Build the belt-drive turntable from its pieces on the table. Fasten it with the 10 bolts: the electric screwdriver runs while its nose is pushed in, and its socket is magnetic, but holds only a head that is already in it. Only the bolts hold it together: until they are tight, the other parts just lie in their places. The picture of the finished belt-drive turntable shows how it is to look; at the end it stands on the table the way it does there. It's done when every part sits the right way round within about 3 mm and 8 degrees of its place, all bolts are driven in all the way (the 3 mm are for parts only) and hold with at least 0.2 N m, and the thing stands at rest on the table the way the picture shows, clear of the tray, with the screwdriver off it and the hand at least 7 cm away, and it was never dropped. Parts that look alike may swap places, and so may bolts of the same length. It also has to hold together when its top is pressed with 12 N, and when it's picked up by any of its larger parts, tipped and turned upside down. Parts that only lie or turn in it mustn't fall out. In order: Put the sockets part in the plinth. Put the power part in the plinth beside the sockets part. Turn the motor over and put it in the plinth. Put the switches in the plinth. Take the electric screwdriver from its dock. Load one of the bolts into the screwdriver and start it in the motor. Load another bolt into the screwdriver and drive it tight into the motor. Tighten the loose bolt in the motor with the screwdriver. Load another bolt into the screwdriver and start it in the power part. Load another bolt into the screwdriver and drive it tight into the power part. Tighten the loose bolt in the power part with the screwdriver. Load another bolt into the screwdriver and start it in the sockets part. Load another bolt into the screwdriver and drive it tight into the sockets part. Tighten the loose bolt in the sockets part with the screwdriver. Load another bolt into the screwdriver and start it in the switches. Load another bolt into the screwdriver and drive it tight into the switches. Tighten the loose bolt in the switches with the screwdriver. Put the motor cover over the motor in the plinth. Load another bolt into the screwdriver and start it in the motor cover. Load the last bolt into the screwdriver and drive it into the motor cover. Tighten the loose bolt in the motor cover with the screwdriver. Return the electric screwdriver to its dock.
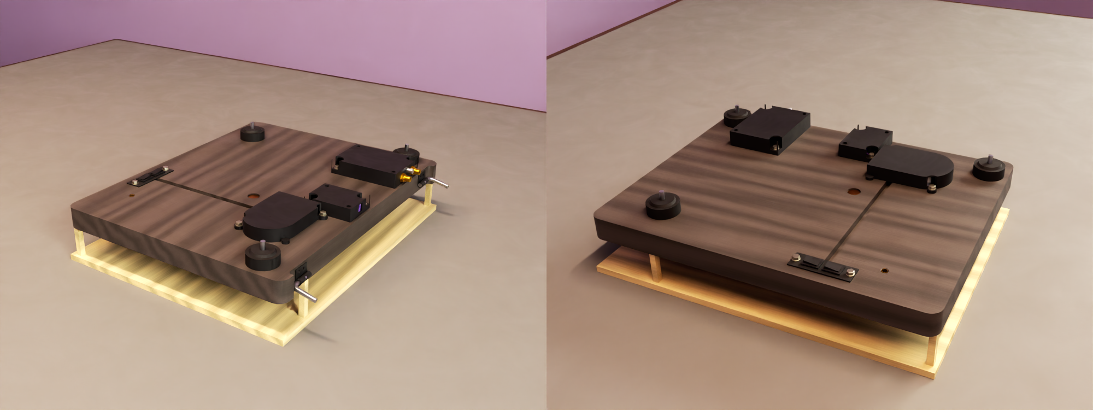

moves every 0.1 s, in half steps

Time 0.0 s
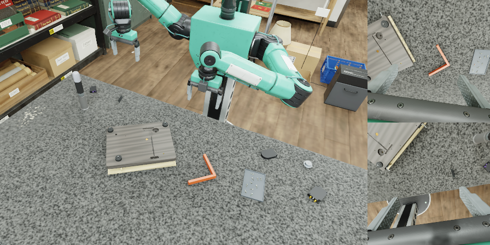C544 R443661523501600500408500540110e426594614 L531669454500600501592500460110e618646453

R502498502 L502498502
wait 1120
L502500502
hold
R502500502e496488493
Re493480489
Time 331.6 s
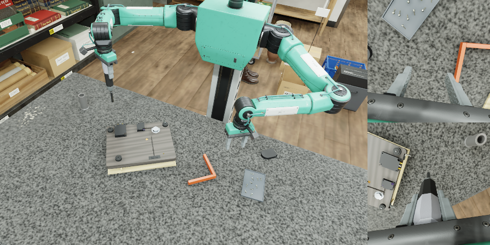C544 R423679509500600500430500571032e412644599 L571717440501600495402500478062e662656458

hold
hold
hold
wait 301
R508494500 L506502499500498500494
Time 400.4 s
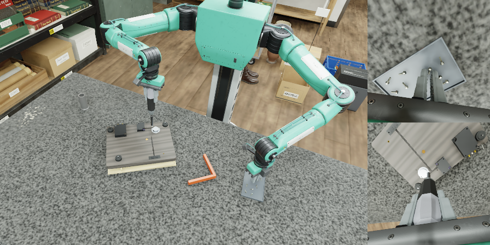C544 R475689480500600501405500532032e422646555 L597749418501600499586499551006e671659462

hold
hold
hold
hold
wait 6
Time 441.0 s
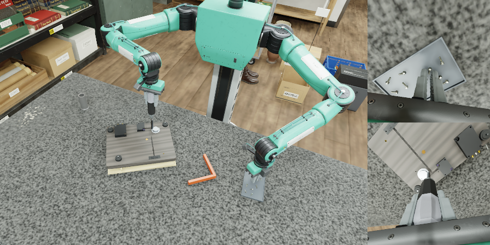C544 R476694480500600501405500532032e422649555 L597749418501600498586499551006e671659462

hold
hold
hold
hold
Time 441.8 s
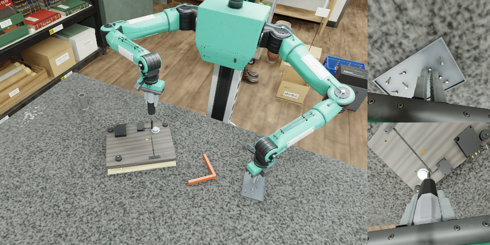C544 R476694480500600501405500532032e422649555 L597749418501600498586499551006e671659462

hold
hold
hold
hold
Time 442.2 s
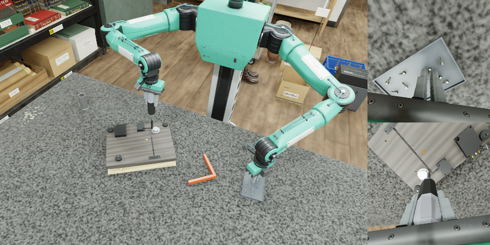C544 R476694480500600501405500532032e422649555 L597749418501600498586499551007e671659462

hold
hold
hold
hold
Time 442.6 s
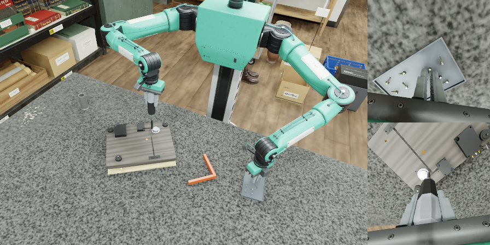C544 R476694480500600501405500532032e422649555 L597749418501600498586499551006e671659462

hold
hold
hold
hold
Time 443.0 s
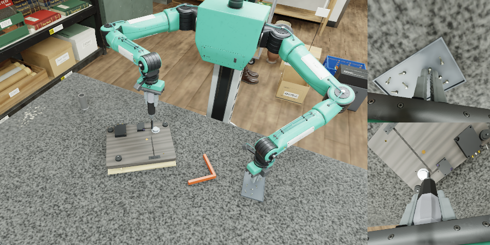C544 R476694480500600501405500532032e422649555 L597749418501600498586499551006e671659462

hold
hold
hold
hold
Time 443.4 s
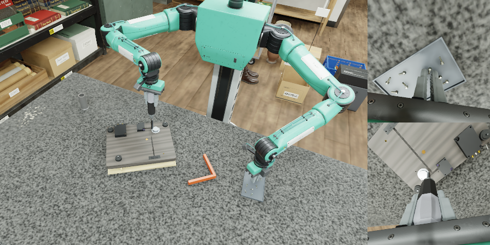C544 R476694480500600501405500532032e422649555 L597749418501600498586499551006e671659462

hold
hold
hold
hold
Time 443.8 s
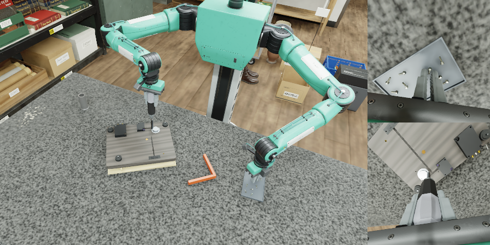C544 R476694480500600501405500532032e422649555 L597749418501600498586499551007e671659462

hold
hold
hold
hold
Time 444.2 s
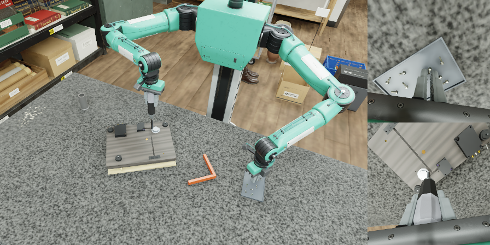C544 R476694480500600501405500532032e422649555 L597749418501600498586499551007e671659462

hold
hold
hold
hold
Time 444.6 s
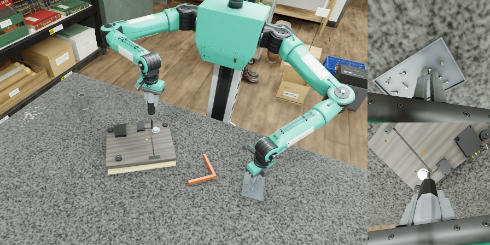C544 R476694480500600501405500532032e422649555 L597749418501600498586499551006e671659462

hold
hold
hold
hold
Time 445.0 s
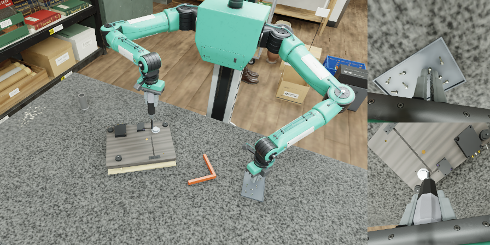C544 R476694480500600501405500532032e422649555 L597749418501600498586499551006e671659462

hold
hold
hold
hold
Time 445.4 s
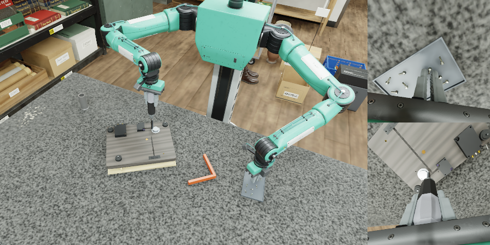C544 R476694480500600501405500532032e422649555 L597749418501600498586499551006e671659462

hold
hold
hold
L500498502500500500493
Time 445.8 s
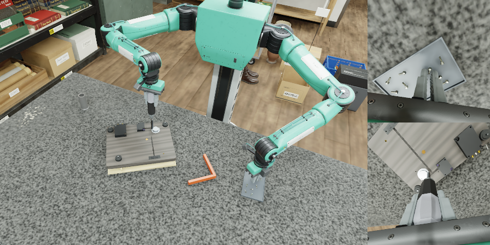C544 R476694480500600501405500532032e422649555 L597749418501600498586500551004e671659462

hold
hold
hold
R501490504
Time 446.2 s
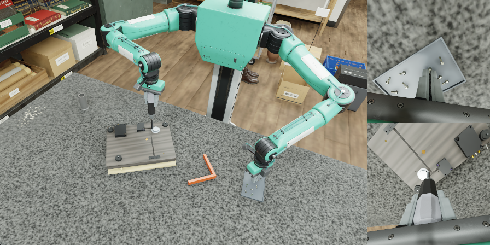C544 R476694480500600501405500532032e422649555 L597749418502600499586499551001e671659462

R501476504
R505462503 L500494502
R518456500 L500480502
R540460497 L497460505500500502500
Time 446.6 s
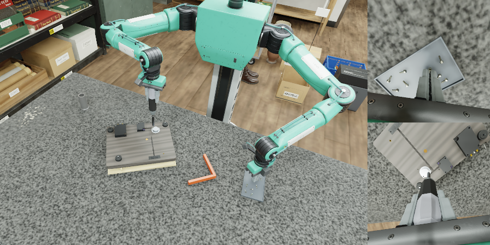C544 R477689480500600501405500532032e423647554 L597747418502600499586499551001e671659462

R573468496 L492438512501498506500
R601478493e538490434 L477432526507492515500
R611482491 L451452554518482533500
R608482488 L423474577528476549500e527514519
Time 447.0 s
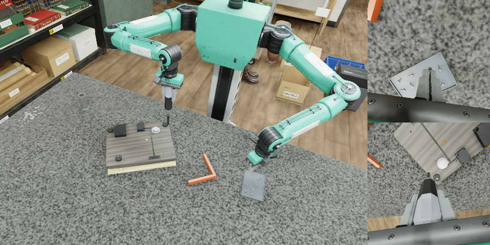C544 R495684478500600501405500532032e430644541 L591736423489599504583507556001e676656464

R608482488 L414484589533472556500
R613484491 L410482590538472557500
R615484492 L413484594541474556500
R611482491498500498500 L415482595543476556500e516544523
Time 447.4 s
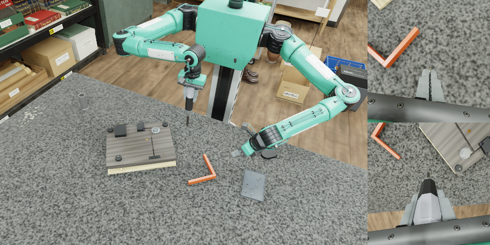C544 R522681475500600501405500532032e443643526 L570733444446580524562519576001e681663469

R597484492 L418482592545478553500
R579486494 L419478588546480551500
R556488495e544488467 L421476588548482551500
R536490498 L426476582548484549500e489584533
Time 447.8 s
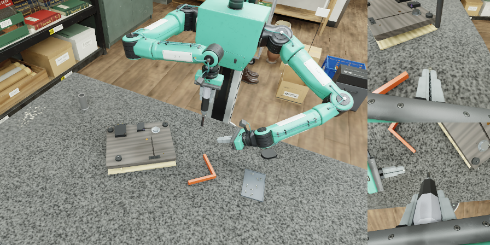C544 R537679473500600500405500532032e456641516 L554728462418545536545510589001e682675474

R522492499 L438478571542490540500
R516492500 L449480557531494530500
R511498502 L462492539518496516500
R506494501 L471492525508498508500
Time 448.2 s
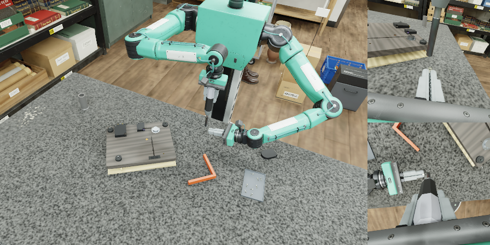C544 R541679473500600500405500532032e459640514 L544725472410522539540501592001e679687479

L477494516503500503500
L482496512
R499496504 L490498509
L494498508
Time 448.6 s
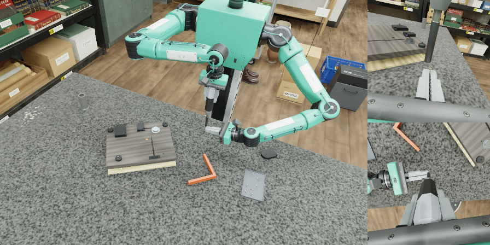C544 R541678473500600500405500532032e459640514 L541725474410521539540500592001e677689479

hold
hold
L498498502
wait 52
L498496500
L497492497
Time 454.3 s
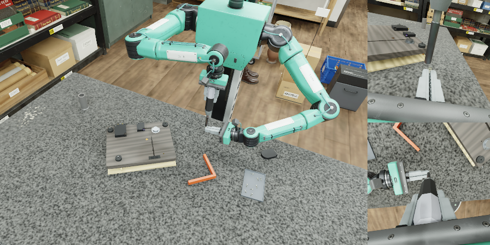C544 R541678473500600500405500532032e459640514 L541724473410521539540500592001e676689479

L494488493
L494490493
L497490497
L500488500
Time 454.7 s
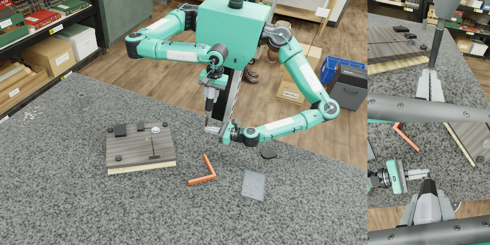C544 R541679473500600500405500532032e459640514 L540722472410521539540500592001e676689478

L500488502
L499488504
L497486505
L495484505
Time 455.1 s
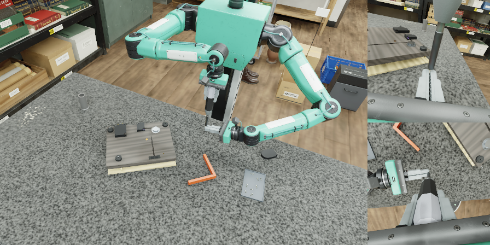C544 R541678473500600500405500532032e459639514 L540721472410522539540500592001e676688478

L495484505
hold
hold
R500506502 L500500502
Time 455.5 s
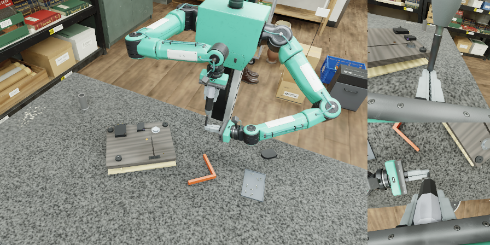C544 R541678473500600500405500532032e459639514 L540720472411522539540500592001e676687477

R501502504 L500504502
L500504502
R499498504
R498498502500500500500
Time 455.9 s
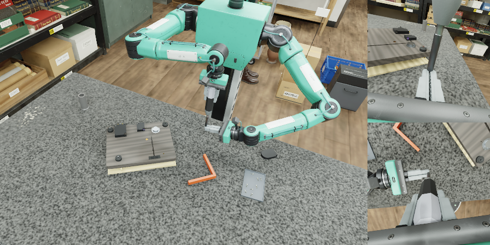C544 R541678473500600500405500532032e459639514 L540721472410521539540500592001e676688478

hold
hold
hold
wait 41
L498498502500500500514
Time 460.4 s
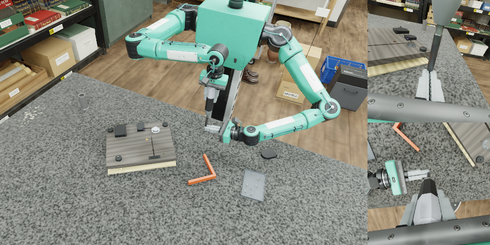C544 R541678473500600500405500532032e459639514 L540721472410521539540500592001e676688478

L498498502500500500508
hold
hold
hold
hold
